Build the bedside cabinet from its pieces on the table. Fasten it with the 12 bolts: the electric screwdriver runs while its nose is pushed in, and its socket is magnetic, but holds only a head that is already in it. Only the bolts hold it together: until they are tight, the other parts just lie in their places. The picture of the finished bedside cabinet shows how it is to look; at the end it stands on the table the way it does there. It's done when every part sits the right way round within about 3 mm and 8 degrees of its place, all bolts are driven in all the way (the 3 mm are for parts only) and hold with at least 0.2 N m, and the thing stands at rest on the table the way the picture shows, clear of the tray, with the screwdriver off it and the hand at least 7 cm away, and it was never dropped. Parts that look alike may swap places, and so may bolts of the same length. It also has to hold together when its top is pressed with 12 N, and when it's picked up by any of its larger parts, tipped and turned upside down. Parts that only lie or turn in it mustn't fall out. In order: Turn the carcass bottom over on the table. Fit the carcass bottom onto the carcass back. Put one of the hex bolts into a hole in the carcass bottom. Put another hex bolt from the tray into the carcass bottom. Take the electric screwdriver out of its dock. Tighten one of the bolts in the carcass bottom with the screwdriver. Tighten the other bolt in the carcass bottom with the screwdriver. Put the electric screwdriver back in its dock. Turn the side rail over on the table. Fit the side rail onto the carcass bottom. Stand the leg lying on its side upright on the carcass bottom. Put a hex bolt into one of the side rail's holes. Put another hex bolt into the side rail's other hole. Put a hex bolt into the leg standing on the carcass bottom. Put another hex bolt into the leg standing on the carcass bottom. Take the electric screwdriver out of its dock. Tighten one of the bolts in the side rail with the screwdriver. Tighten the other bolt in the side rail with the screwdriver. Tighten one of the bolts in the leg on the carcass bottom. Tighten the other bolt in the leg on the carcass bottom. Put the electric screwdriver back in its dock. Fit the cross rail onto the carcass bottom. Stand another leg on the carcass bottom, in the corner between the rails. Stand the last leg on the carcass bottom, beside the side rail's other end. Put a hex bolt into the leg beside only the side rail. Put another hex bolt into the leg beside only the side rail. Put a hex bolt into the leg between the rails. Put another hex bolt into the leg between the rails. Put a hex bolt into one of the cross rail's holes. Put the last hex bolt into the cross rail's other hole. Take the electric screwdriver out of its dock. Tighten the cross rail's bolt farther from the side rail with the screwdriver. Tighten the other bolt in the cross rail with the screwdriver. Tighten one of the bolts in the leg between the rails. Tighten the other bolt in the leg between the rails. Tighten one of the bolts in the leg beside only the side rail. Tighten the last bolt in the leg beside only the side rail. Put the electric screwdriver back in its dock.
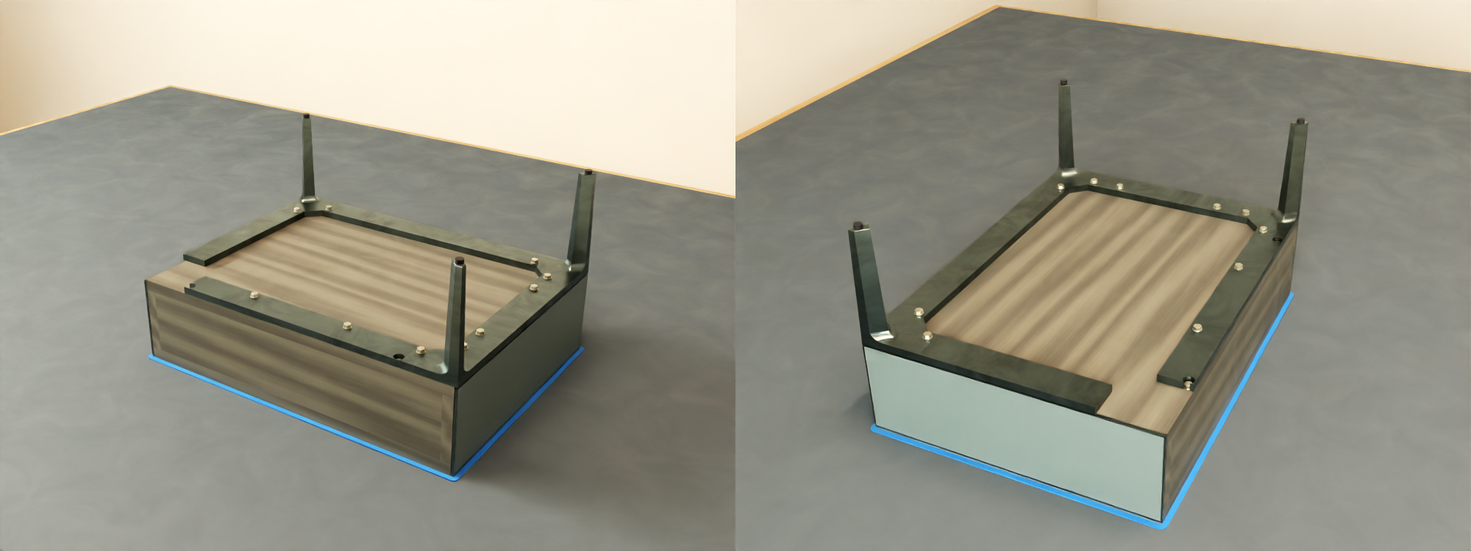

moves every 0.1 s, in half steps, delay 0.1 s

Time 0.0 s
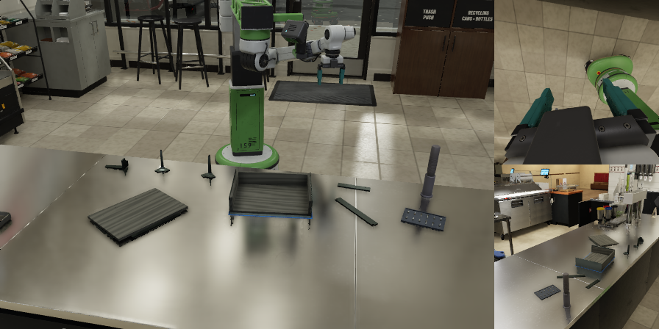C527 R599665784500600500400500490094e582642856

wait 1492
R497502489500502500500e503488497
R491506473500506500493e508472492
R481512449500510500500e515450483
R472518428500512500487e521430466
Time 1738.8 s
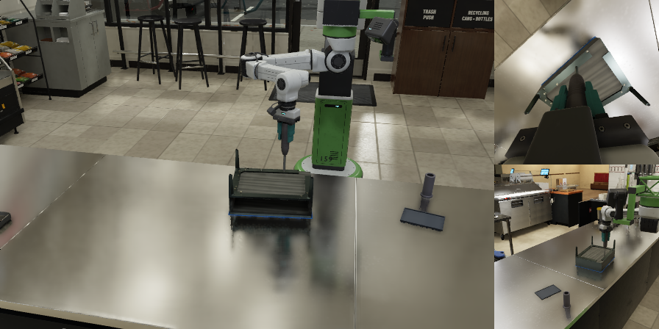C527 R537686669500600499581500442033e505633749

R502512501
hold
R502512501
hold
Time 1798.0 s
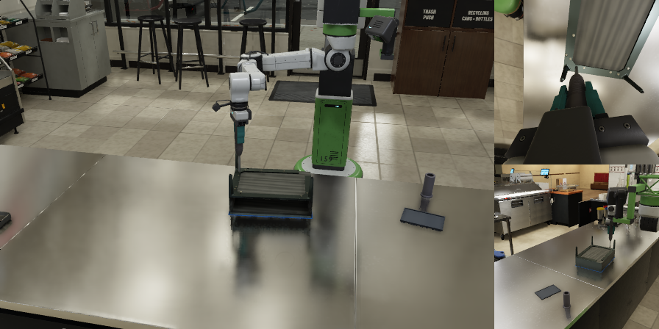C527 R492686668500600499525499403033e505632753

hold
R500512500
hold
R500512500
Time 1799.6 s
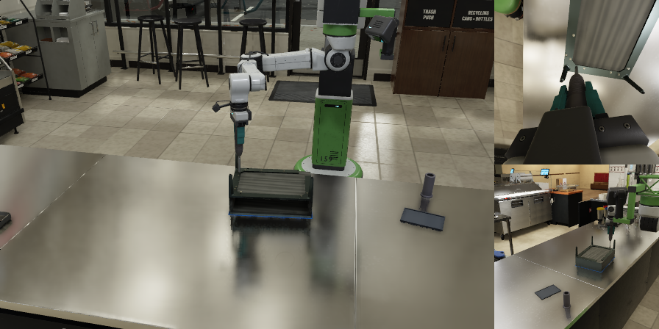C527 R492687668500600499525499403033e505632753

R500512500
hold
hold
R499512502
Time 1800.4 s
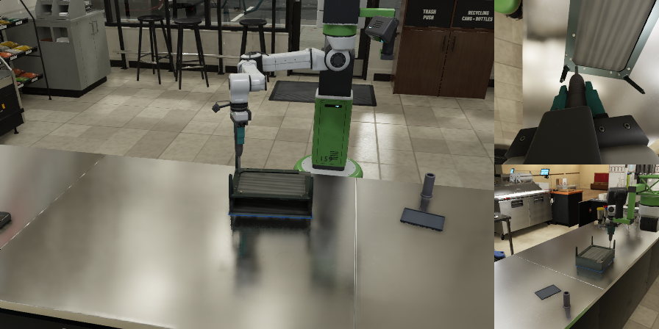C527 R492687668500600499525499403033e505633753

hold
hold
R500512500
hold
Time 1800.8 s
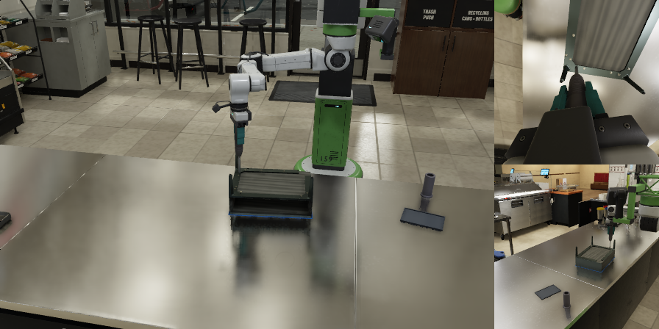C527 R492687668500600499525499403033e505633753

hold
R500512500
hold
R502512501
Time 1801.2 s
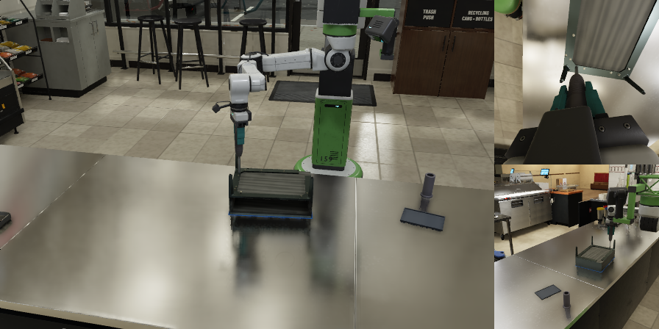C527 R492687668500600499525499403033e505633753

hold
R500512500
R500512500500500500500
R500512500
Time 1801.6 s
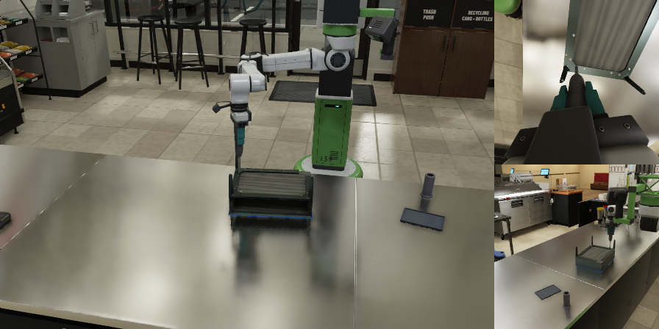C527 R492687668500600499525500403033e505633753

hold
hold
hold
hold
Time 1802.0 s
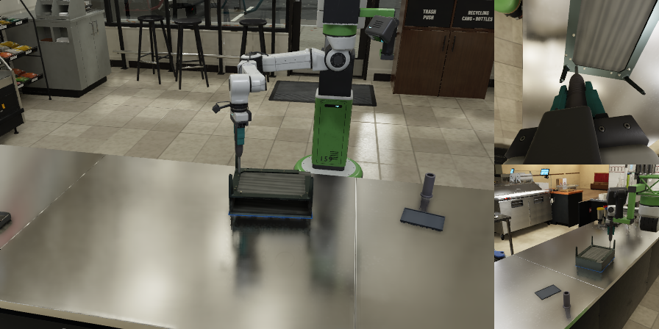C527 R492688667499600500526500403032e505633752

hold
hold
hold
hold
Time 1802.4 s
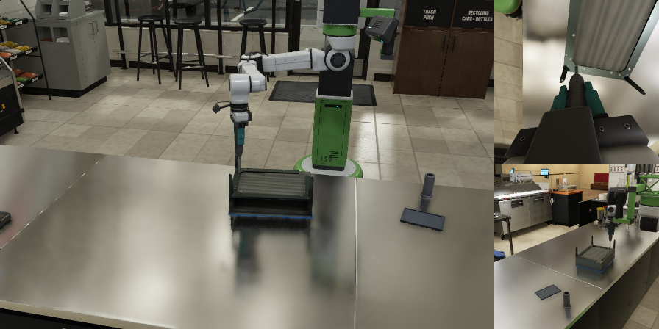C527 R492688667499600499525500403032e505633752

hold
hold
hold
hold
hold
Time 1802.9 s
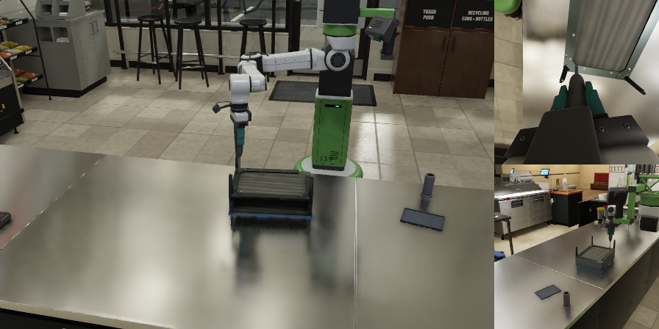C527 R492688667499600499525500403032e505633752

hold
hold
hold
hold
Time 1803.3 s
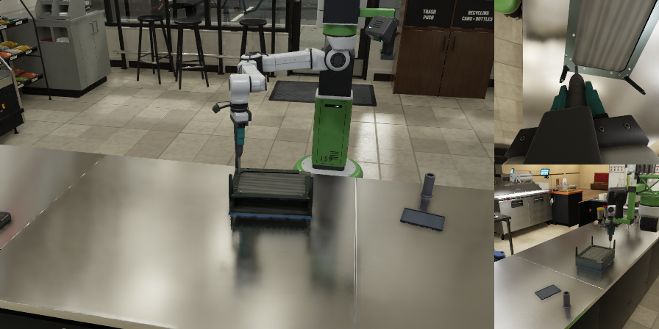C527 R492688667499600499525500403032e505633752

hold
hold
hold
hold
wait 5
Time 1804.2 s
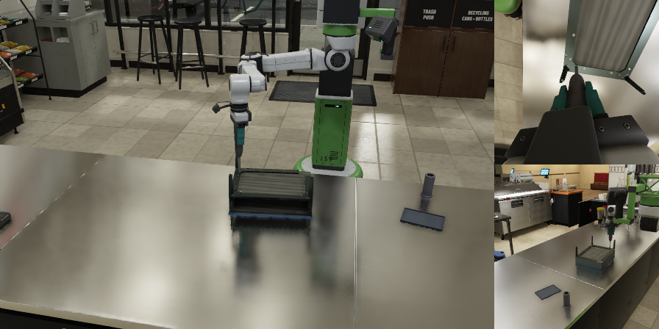C527 R492688667499600499525500403032e505633752

hold
hold
hold
hold
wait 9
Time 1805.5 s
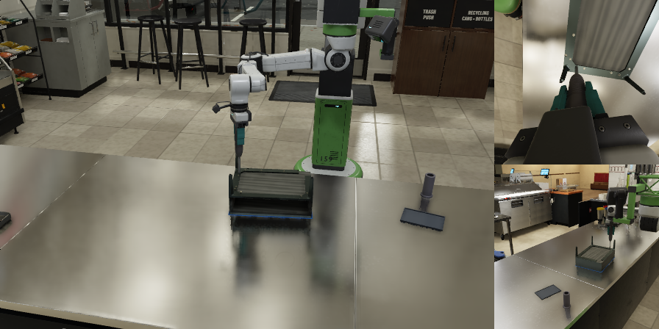C527 R492688667499600499525500403032e505633752

hold
hold
hold
hold
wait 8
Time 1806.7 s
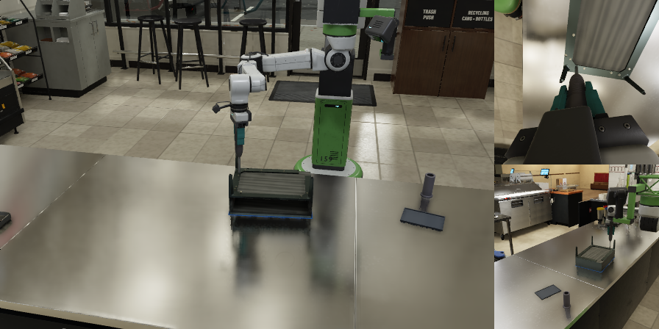C527 R492688667499600499525500403032e505633752

hold
hold
R500500500
R500480500e498482499
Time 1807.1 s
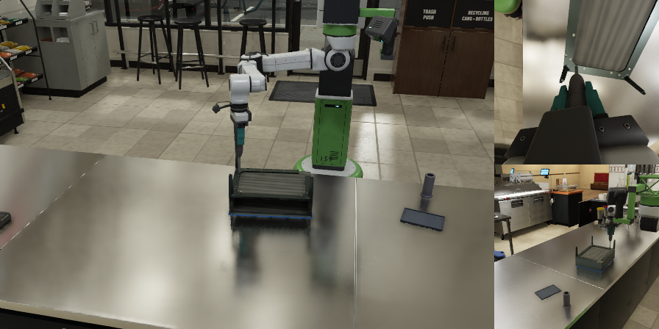C527 R492688667499600499525500403032e505633752

R500466484
R500458461
R495464432
R489476410
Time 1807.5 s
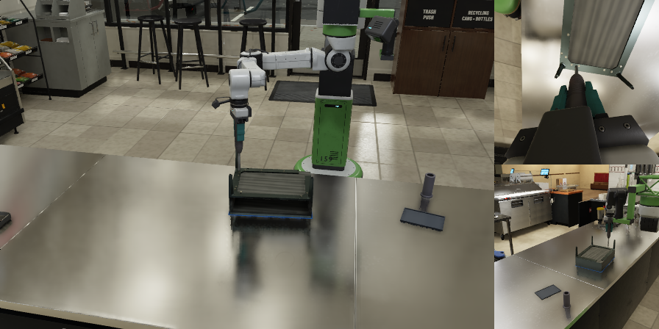C527 R491681662500600499525499403032e505629749

R485482401e514480396
R489482402
R494484415
R496492437
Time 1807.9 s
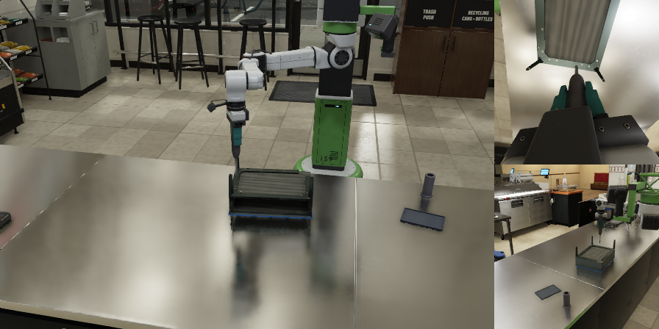C527 R489677641500600500525500403032e508625727

R495490457
R497494474
R499496487
hold
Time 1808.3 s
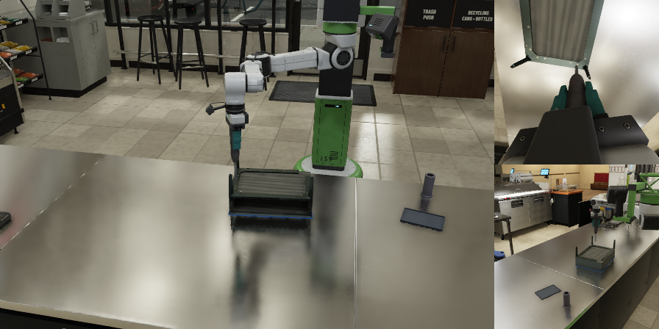C527 R488676632499600499525500403032e511624716

hold
hold
hold
R500498500
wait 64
R500508500
R498518499
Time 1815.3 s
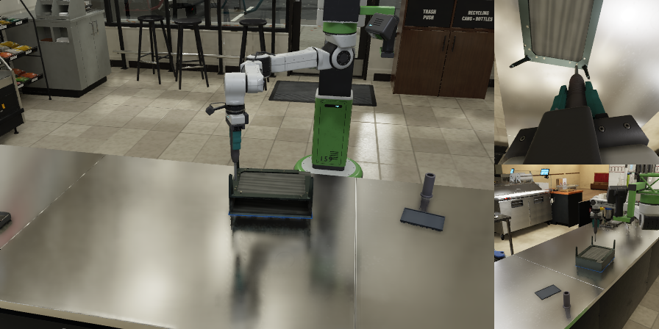C527 R488676632499600499525500403032e512624715

R499524498
R499522498
R501516498
R501510498
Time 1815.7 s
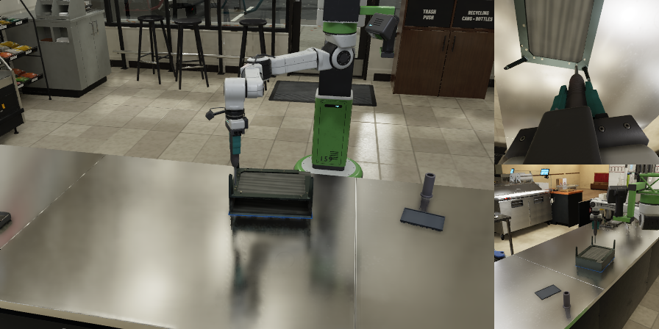C527 R488681632499600499525500403032e512627714

hold
hold
hold
hold
hold
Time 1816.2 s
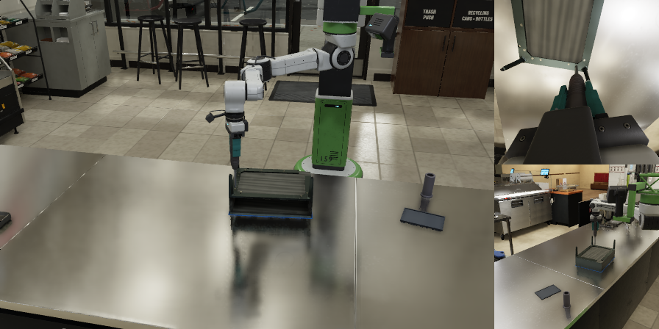C527 R488683631499600499525500403032e512628714

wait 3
R500498500
R500500500
R499502502
R499502502
R499502502
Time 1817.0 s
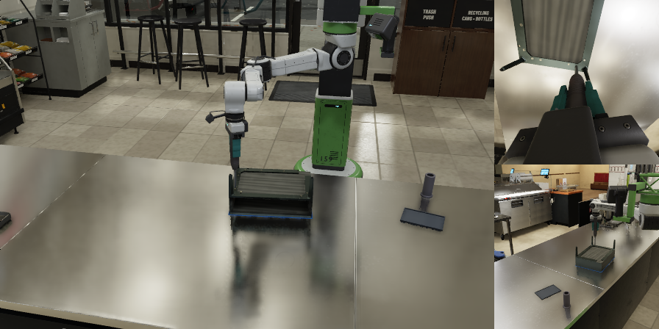C527 R488683631499600499525500403032e512628714

R500504500
R500504500
R500504500
R502504501
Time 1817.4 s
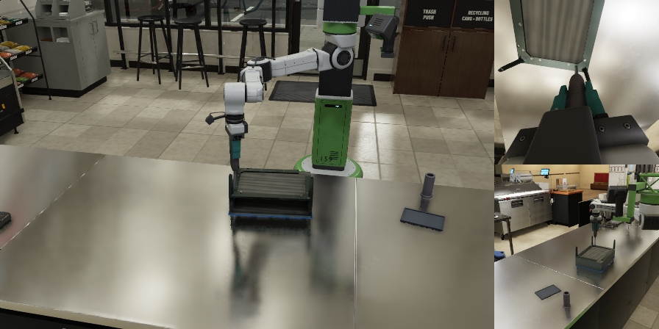C527 R488685631499600499525500403032e512629714

hold
R502502501
R500504500
R500506500
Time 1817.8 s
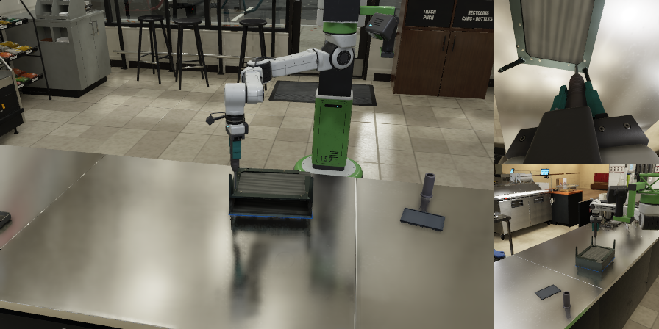C527 R488685631499600499525500403032e512629714

R500508500
R500510500
R501510498
R501510498
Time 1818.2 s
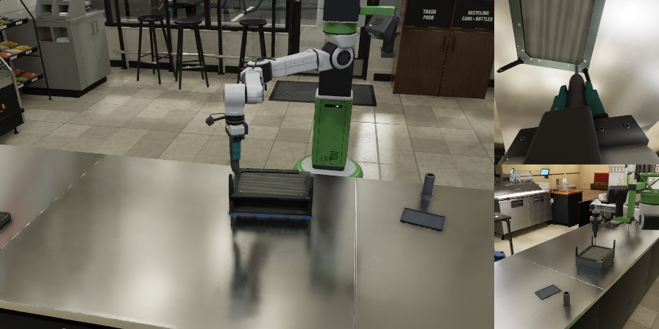C527 R488686631500600500525500403032e512630714

R500510500
hold
hold
hold
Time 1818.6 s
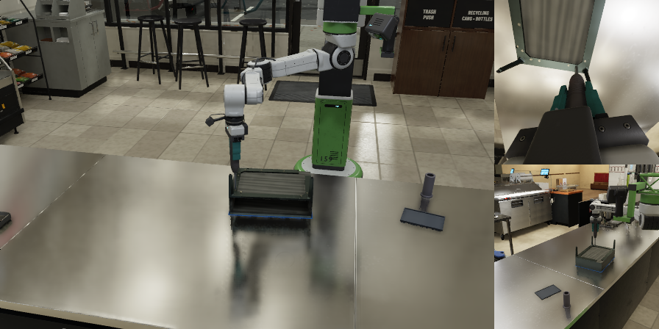C527 R488686631500600500525500403032e512630714

R501510498
hold
hold
R500510500
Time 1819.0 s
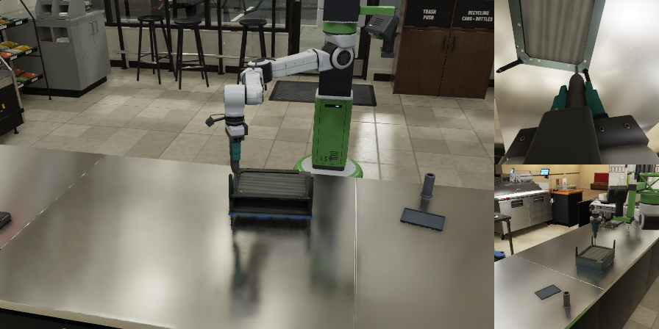C527 R488686631500600500525500403032e513630713

hold
hold
hold
hold
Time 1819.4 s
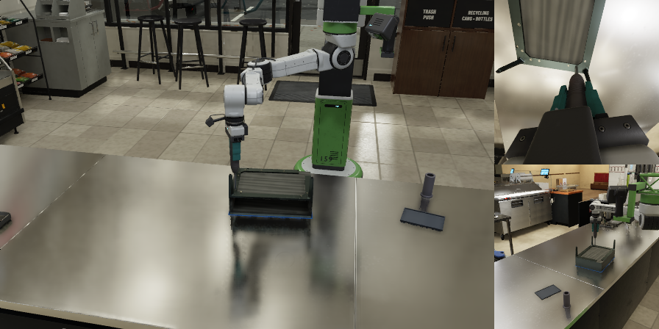C527 R488687631500600500525500403032e513630714

hold
R500510500
hold
hold
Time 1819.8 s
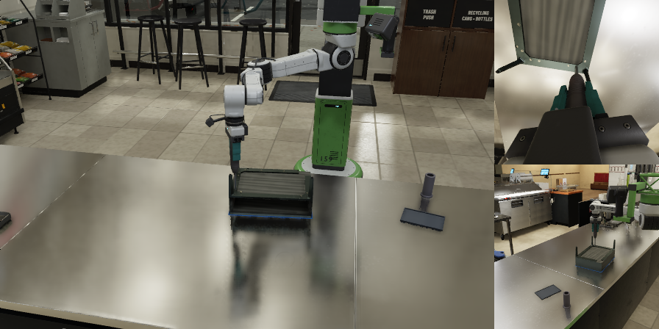C527 R488687631500600500525500403032e513630714

hold
R499510502
hold
hold
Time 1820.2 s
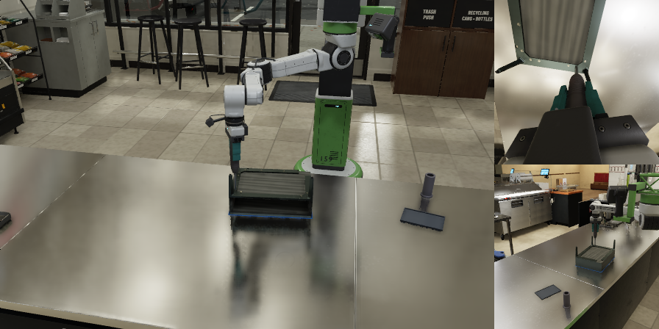C527 R488687631500600499525499403032e512630714

R500510500
hold
hold
R500510500
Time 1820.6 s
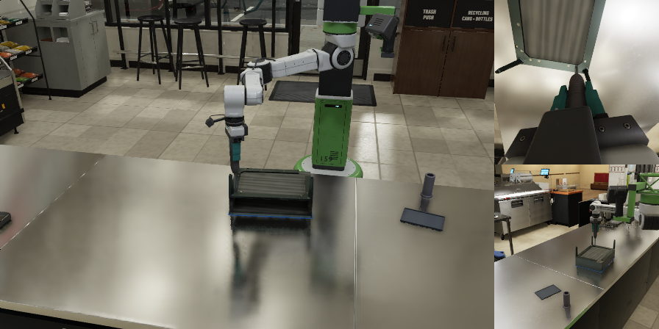C527 R488687631500600499525499403032e512631714

hold
hold
R500510500
hold
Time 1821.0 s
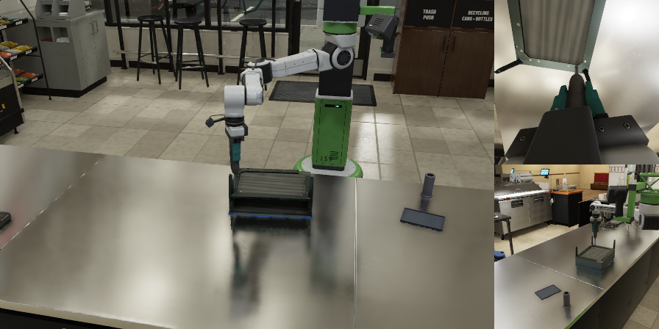C527 R488687631500600499525500403032e512631714

R500510500
hold
R501510498
hold
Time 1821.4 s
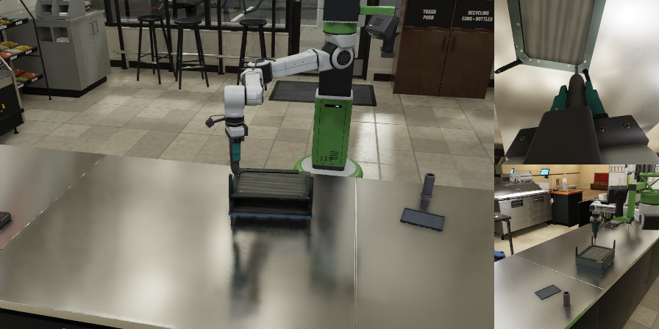C527 R488687631500600500525500403032e512631714

R500510500
hold
R498510501
hold
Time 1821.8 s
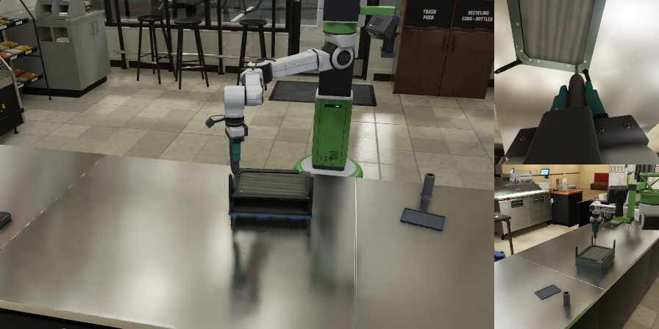C527 R488687631500600500525500403032e513631714

R499510502
hold
hold
R500510500
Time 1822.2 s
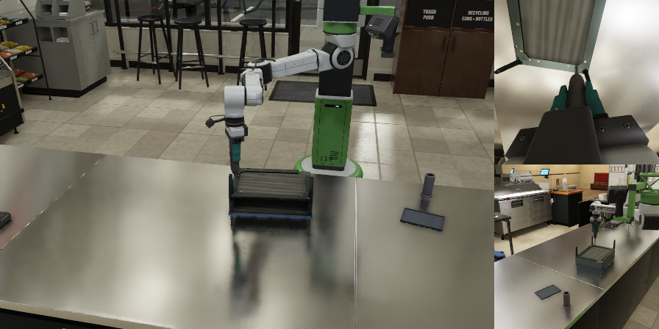C527 R488688631500600499525499403032e512631714

hold
hold
hold
hold
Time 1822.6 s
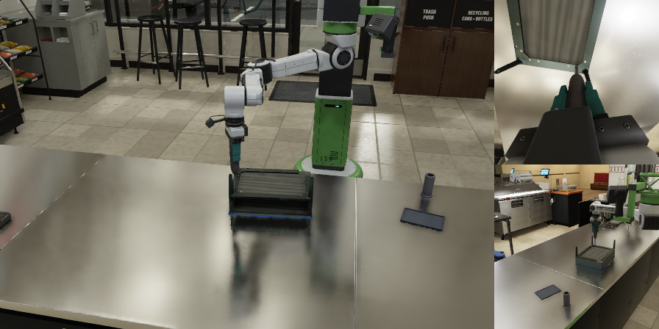C527 R488688631500600499525499403032e512631714

hold
hold
hold
hold
